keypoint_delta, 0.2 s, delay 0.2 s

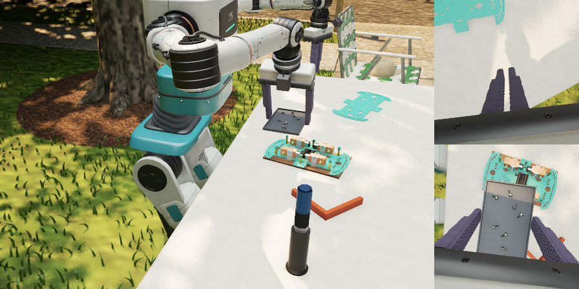R 186 462 1026, 13 95 30, 92 0 -39, 96. L 375 509 1574, 0 100 0, -71 0 -70, 9. Base. Camera 658, -1 47 88, 100 1 0

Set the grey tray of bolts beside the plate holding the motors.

R538511560506499496489499509 L500501501497499496503499502 B500500500
